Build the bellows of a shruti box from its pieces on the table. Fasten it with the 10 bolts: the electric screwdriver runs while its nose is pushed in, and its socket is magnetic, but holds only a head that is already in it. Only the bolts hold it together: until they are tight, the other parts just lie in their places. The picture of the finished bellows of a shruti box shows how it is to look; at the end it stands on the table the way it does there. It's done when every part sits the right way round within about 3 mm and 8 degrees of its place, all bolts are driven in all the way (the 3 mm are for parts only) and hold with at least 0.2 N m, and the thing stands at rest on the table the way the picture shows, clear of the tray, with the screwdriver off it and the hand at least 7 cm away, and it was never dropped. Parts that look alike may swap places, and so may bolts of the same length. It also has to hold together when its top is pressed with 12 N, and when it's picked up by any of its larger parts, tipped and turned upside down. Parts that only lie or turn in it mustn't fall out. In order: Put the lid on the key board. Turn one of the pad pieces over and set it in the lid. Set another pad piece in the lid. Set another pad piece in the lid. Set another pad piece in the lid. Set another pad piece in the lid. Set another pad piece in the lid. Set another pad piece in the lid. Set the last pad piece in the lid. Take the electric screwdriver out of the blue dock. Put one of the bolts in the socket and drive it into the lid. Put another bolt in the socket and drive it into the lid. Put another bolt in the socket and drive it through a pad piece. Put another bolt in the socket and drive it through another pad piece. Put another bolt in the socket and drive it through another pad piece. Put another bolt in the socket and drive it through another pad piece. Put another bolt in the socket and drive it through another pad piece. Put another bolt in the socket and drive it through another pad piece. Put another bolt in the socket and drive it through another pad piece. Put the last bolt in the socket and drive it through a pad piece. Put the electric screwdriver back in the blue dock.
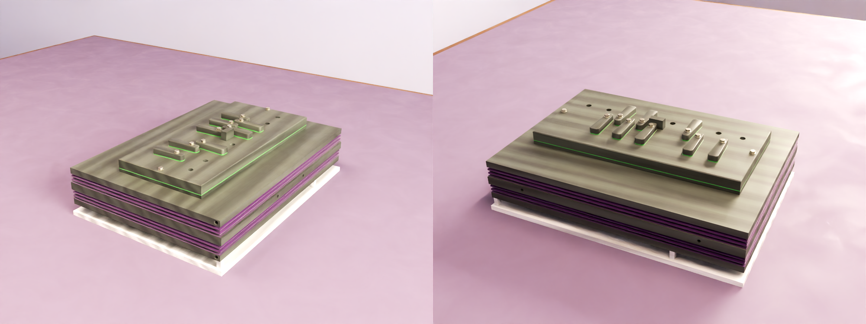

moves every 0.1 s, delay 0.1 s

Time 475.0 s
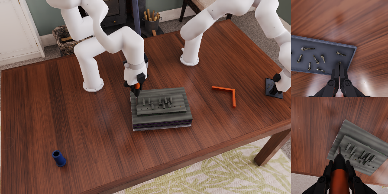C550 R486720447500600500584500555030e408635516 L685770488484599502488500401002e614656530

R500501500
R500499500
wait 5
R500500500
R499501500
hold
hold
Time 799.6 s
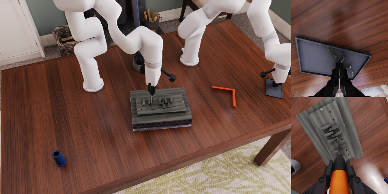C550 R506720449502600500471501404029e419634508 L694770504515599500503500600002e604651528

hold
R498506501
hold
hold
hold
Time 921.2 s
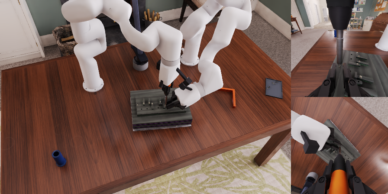C550 R522705437501600500440501420029e430635492 L525740438410525465464500593016e593646528

L516500506500500498500
R499500503 L526500511501500496494
R499502509 L537499515502500493500
R498506519 L546498517502500491500
R497510529 L550499520502501489500
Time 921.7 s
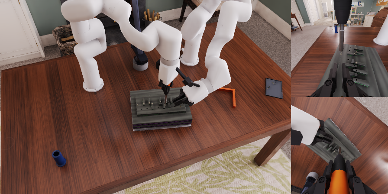C550 R522706439501600500440501420029e430635493 L538739443412533465463501593010e591642534

R496514530 L553502522503501488500
R496515523 L554503522503501488500
R497514512 L554503522503501488500
R499510505 L556502521503501487500
R501505502 L555502521503501487500
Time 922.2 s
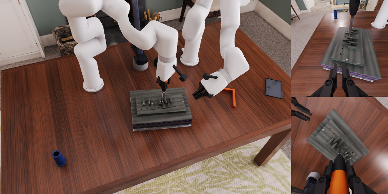C550 R520713450501600500440500420029e426634498 L566740455421552467464505593010e582636545

L553504522503502488500
L553506523503502488500
L553506523504501488500
L551506522504501487500
L552507520503502487500
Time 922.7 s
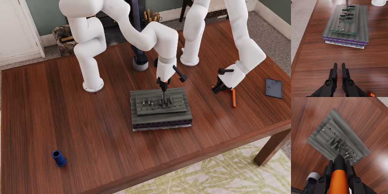C550 R520714450501600500440501420029e426634498 L593743467434570472467506594010e580635550

L552508519503502487500
L551507518504501488500
L551505518504501487500
L551506519504502487500
L550506519503502487500
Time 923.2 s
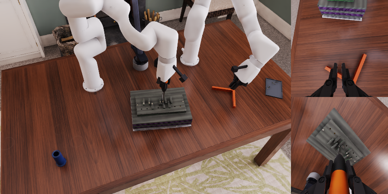C550 R520714450501600500440501420029e426634498 L619746477451584478471508595010e583635551

L551508519504502488500
L549507518504502488500
L550508519504501487500
L550507519503501487500
L550508519504502488500e516505502
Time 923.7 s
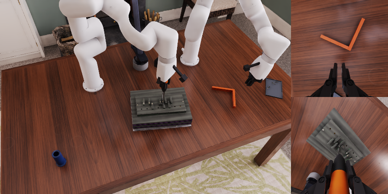C550 R520714450501600500440501420029e426634498 L645750488470594485475507597010e589637551

L551510521504502488500
L552512520504502488500
L553512521504501487500
L552511522504501487500
L553510522504502487500
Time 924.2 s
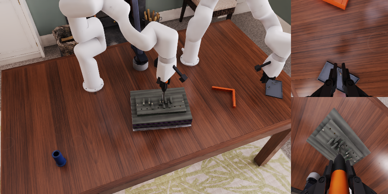C550 R520714450501600500440501420029e426634498 L672755499490599493479505598010e599640551

L553511523504502488500
L549512521504502488500
L545513520504501488500
L536515515504501490500
L525515509503501493500
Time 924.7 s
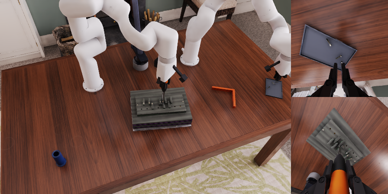C550 R520714450501600500440501420029e426634498 L697762511510600500483501599010e609646550

L515512504501501495500
L507508502
hold
L499502499
hold
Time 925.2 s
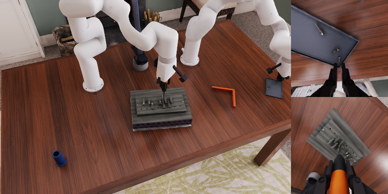C550 R520714450501600500440501420029e426634498 L703766513515599502484501599010e614649548

hold
hold
hold
L500500500
hold
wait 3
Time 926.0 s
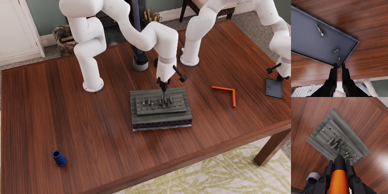C550 R520714450501600500440501420029e426634498 L703766513515599502484501599010e614649548

hold
hold
hold
hold
hold
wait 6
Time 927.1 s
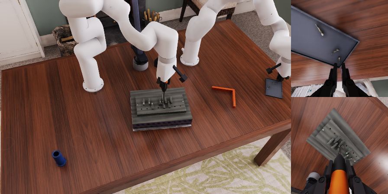C550 R520714450501600500440501420029e426634498 L703766513515599502484501599010e614649548

hold
hold
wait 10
L500501499501500500500
L501502498
L501504497501500500500
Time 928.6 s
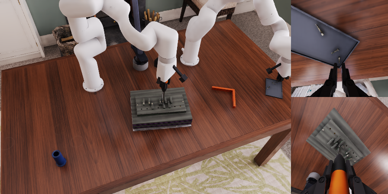C550 R520714450501600500440501420029e426634498 L703766513515599502484501599010e614650548

L501505499
L500505499
L500506500
L500505499
L500503498
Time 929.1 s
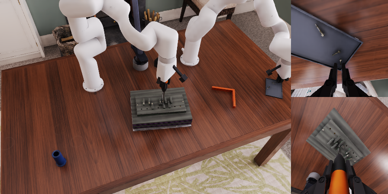C550 R520714450501600500440501420029e426634498 L703768512515599503484499599010e615651547

L501500497
L501501497
L500502496
L500502496
hold
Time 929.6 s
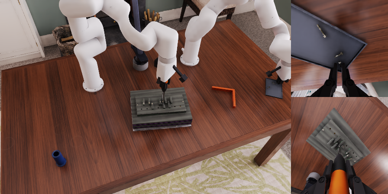C550 R520714450501600500440501420029e426634498 L703770510515599503484499599010e616652546

L500502498
L500502499
L500500500
hold
hold
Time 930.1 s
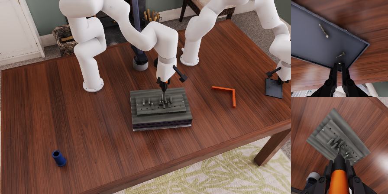C550 R520714450501600500440501420029e426634498 L703770509515599503484499599010e616652546

hold
hold
L500500500500500500490
hold
hold
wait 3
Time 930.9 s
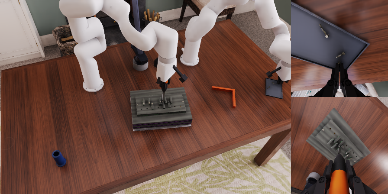C550 R520714450501600500440501420029e426634498 L703770510515599503484499599003e616652546

hold
hold
hold
hold
hold
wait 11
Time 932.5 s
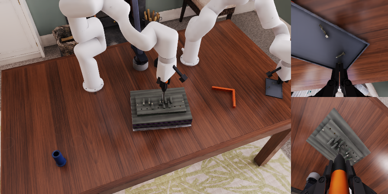C550 R520714450501600500440501420029e426634498 L703770510515599503484499599002e616652546

hold
hold
hold
hold
hold
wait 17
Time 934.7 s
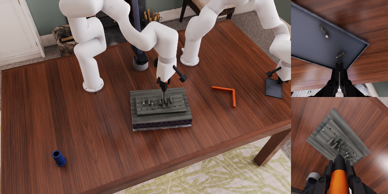C550 R520714450501600500440501420029e426634498 L703770510515599503484499599002e616652546

hold
hold
hold
hold
hold
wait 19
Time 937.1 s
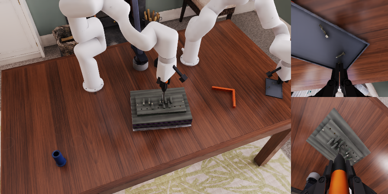C550 R520714450501600500440501420029e426634498 L703770510515599503484499599002e616652546

hold
hold
hold
hold
hold
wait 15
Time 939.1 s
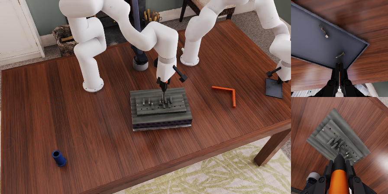C550 R520714450501600500440501420029e426634498 L703770510515599503484499599002e616652546

hold
hold
R501500500
R502502499501500500500
R502503499
R500503499
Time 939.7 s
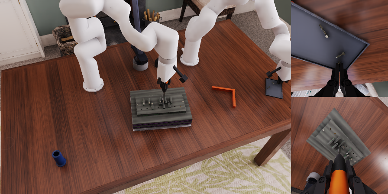C550 R521715450501600501440501420029e426634498 L703770510515599503484499599002e616652546

R500502500
hold
R500502500
R500502500
R500502500
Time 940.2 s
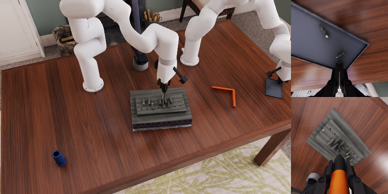C550 R521716450501600501440501420029e427634497 L703770510515599503484499599002e616652546

R500498500 L500500500
hold
hold
hold
hold
hold
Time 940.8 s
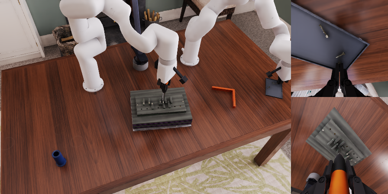C550 R521716450501600501440501420029e427634497 L703770510515599503484499599002e616652546

R500500500
hold
hold
hold
hold
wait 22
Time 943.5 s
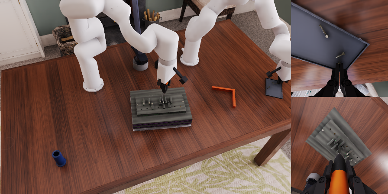C550 R521716450501600501440501420029e427634497 L703770510515599503484499599002e616652546

hold
hold
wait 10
R500500500
hold
R500501500
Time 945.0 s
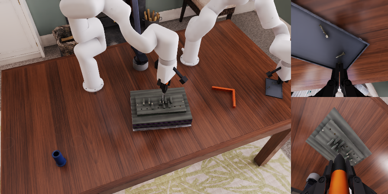C550 R521716450501600501440501420029e427634497 L703770510515599503484499599002e616652546

R500502500
R500503500
R500503500
R500503500
R500503500
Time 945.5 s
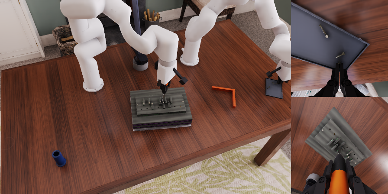C550 R521718450501600501440501420029e427634497 L703770510515599503484499599002e616652546

R500502500
R500501500
R500501500
R500501500
R500501500
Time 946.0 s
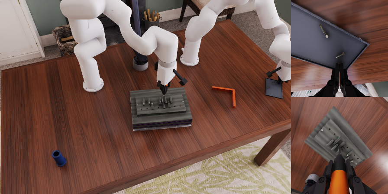C550 R521719450501600501440501420029e427634497 L703770510515599503484499599002e616652546

R500502500
R500499500
hold
hold
hold
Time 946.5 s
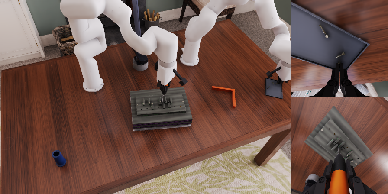C550 R521719450501600501440501420029e427634497 L703770510515599503484499599002e616652546

hold
hold
R500500499
hold
hold
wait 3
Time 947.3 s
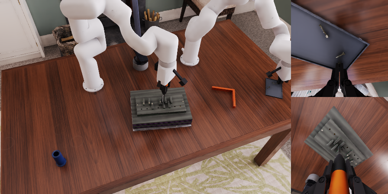C550 R521719450501600501440501420029e427634497 L703770510515599503484499599002e616652546

hold
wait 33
R500501500
R500503500
hold
R499504501
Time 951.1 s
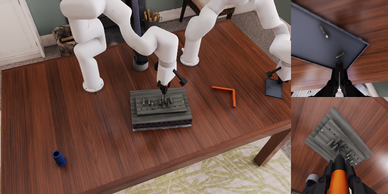C550 R521719450501600501440501420029e427634497 L703770510515599503484499599002e616652546

R498505501
hold
R498504501
R498505501
hold
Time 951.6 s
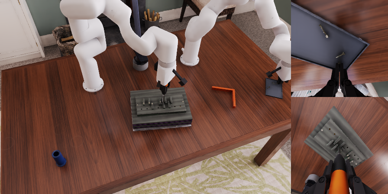C550 R520719450501600501440502420029e427634497 L703770510515599503484499599002e616652546

hold
R498505501
hold
R498506501
hold
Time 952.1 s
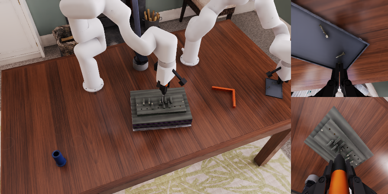C550 R520719450502600501440502420029e427634497 L703770510515599503484499599002e616652546

hold
hold
hold
hold
R498506501
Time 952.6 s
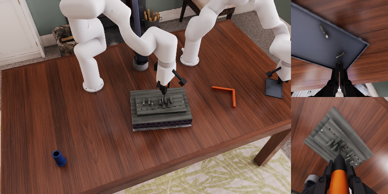C550 R520720450502600501440502420029e427634497 L703770510515599503484499599002e616652546

hold
hold
hold
hold
hold
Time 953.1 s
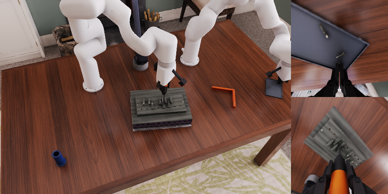C550 R520720450502600501440502420029e427634497 L703770510515599503484499599002e616652546

hold
hold
hold
hold
hold
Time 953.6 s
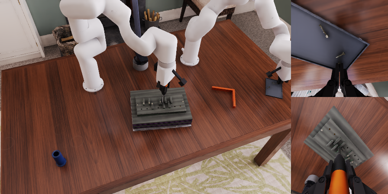C550 R520720450502600501440502420029e427634497 L703770510515599503484499599002e616652546

hold
hold
R499505501
hold
hold
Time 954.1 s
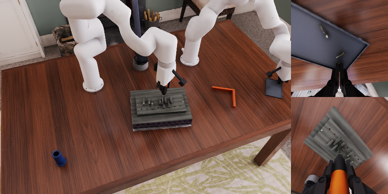C550 R520720450502600501440501420029e427634497 L703770510515599503484499599002e616652546

hold
hold
hold
hold
hold
